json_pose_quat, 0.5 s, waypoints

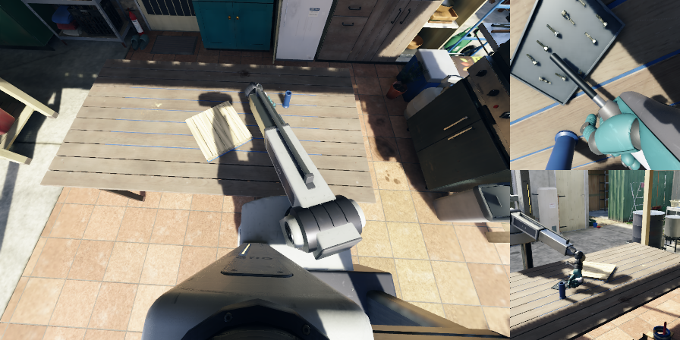R 795 69 41, 43 -86 -28, 4 33 -94, 0, tips 35 64 102, 19 32 74, 5 29 74, -8 26 69, -20 27 70. Base. Camera 11 174 884, 36 1 -93, 3 -100 0
{"arm": {"position": [0.795, 0.069, 0.041], "rotation": [0.192, -0.111, 0.792, -0.569], "gripper": 0.000, "thumb": [0.035, 0.064, 0.102], "index": [0.019, 0.032, 0.074], "middle": [0.005, 0.029, 0.074], "ring": [-0.008, 0.026, 0.069], "little": [-0.020, 0.027, 0.070]}, "base": [0.000, 0.000, 0.000]}

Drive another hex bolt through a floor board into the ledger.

{"arm": {"position": [0.791, 0.066, 0.040], "rotation": [0.192, -0.100, 0.795, -0.567], "thumb": [0.034, 0.065, 0.101], "index": [0.019, 0.032, 0.073], "middle": [0.005, 0.029, 0.075], "ring": [-0.009, 0.029, 0.053], "little": [-0.017, 0.027, 0.049]}}
